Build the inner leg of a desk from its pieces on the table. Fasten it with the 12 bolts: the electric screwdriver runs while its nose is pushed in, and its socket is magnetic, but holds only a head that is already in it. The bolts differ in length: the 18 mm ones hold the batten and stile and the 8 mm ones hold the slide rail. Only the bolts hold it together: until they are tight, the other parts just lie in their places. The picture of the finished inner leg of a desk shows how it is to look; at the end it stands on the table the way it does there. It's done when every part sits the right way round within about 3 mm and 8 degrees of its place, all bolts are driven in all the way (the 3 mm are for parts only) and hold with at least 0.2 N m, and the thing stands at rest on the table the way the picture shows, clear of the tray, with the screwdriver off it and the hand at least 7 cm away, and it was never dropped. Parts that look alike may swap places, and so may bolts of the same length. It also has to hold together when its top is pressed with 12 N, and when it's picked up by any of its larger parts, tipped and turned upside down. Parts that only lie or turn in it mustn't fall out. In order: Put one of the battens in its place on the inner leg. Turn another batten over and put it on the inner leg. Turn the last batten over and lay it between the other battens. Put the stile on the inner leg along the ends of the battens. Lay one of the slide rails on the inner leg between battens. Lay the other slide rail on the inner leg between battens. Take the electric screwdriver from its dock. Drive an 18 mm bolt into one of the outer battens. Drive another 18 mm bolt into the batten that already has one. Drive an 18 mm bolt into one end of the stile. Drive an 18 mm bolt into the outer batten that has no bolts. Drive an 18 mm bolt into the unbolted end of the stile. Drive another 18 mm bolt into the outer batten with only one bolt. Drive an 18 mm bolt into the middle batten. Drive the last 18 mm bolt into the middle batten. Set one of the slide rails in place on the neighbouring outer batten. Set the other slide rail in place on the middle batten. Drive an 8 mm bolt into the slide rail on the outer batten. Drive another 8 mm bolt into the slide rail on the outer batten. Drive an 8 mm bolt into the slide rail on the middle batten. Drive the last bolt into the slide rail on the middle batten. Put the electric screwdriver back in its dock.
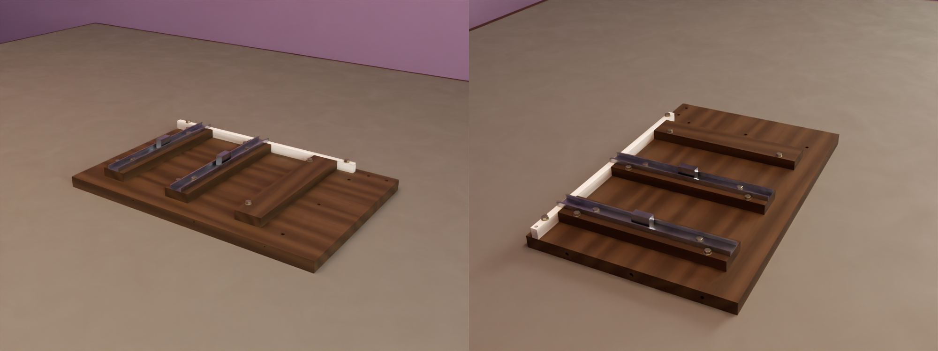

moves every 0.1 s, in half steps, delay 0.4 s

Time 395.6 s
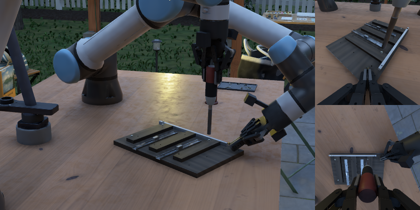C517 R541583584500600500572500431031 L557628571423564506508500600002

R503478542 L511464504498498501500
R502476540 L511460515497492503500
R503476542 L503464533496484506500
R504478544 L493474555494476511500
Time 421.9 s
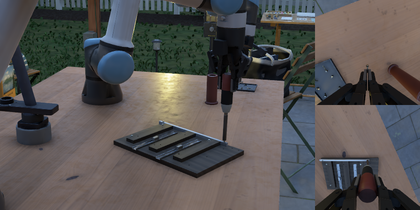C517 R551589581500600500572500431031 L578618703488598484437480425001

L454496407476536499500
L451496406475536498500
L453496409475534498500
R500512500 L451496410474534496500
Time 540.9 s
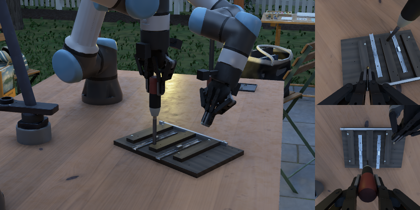C517 R502590575501600502572500431031 L538614576462589474442499581002

L498518501
R499510498 L500512500
L500506500
hold
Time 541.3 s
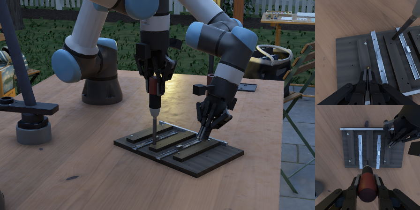C517 R502590575501600502572500431031 L535623573462589473442499581002

hold
hold
hold
R500506500
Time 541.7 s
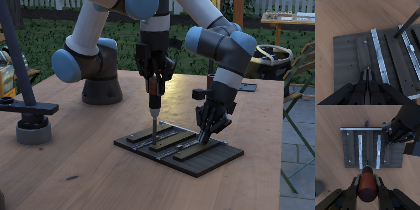C517 R502590575501600502572501431031 L535626573462589473442500581002

R500500500
R500496500
R499498498
hold
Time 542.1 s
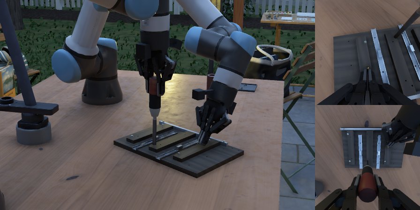C517 R502590575501600502572501431031 L535626573462589473441500581002

R500500500
hold
hold
hold
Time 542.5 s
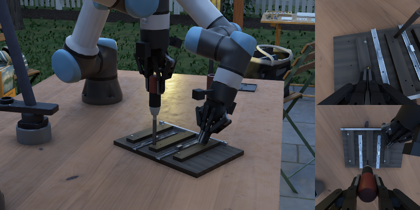C517 R502589575501600502572500431031 L535626573462589473441500581002

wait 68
R500498500
R500496500
R500488500
R500476500
R503460501
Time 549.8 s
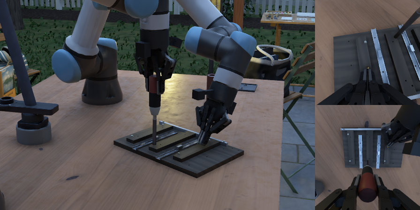C517 R502589575502600502572500431031 L535626573462589473441500581002

R507454506
R514456513 L500502500
R521466524 L500498500
R526474530 L501488502
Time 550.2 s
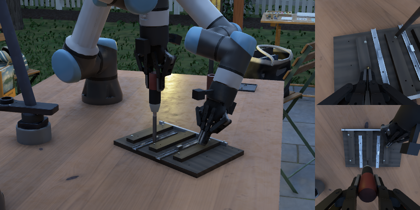C517 R502586575502600502572500431031 L535626573462589473441500581002

R528480534 L503474503498500501500
R528482534 L508462509497500503500
R528482534 L510456519496500506500
R530482535 L513460540489500515500
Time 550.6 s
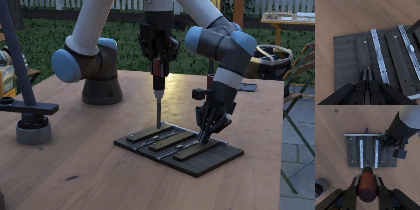C517 R506577579502600502572500431031 L535625573462589473441499581002

R529484533 L515474561481500528500
R529484533 L517486580475502537500
R529484533 L518492592471502543500
R530484535 L518496599468500548500
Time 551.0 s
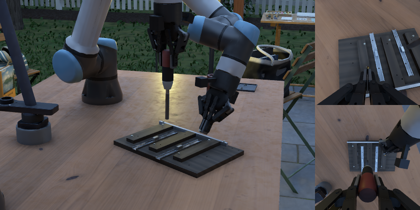C517 R512574586502600501572500431031 L537617577460587470441500581002

R530484535 L518498597468502548500
R530484535 L519494596467502549500
R531484537 L519492594468502548500
R530482535 L516492582472502542500
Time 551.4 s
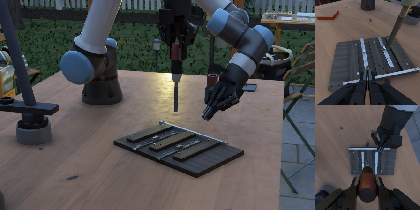C517 R518570593502600501572500431031 L540614594439566455441501581002

R531482532 L514496568476504536500
R533484532 L509498546482504525500
R533486532 L505500526491502515500
R532486534
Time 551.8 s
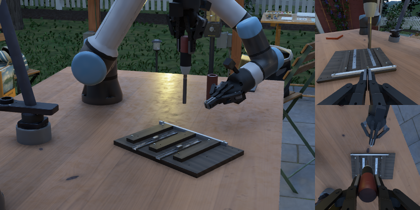C517 R525567601502600501572500431031 L544612615423531444441500581002

R531484537 L502502504
R531484537
R529484533
R529486531
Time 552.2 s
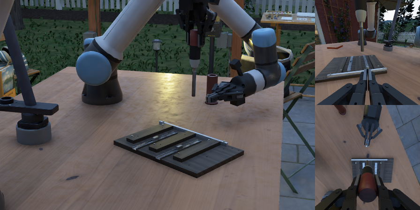C517 R532564608502600501572500431031 L545611623420513442442500581002

R529488531
R523498527
R518506521 L500500500498500501500
R512514512
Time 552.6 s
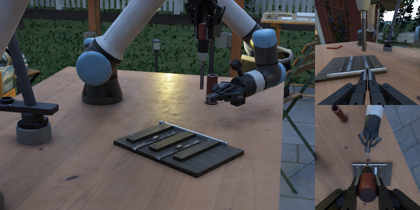C517 R538560616502600501572500431031 L545612624419512442442500581002

R505520507
R502518504
R501508502
R500502500
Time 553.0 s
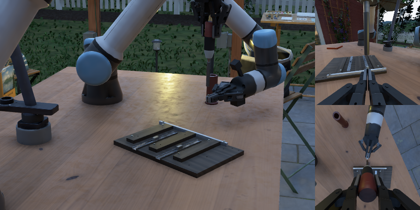C517 R543561621502600501572500431031 L545612624419512442442500581002

hold
hold
hold
hold
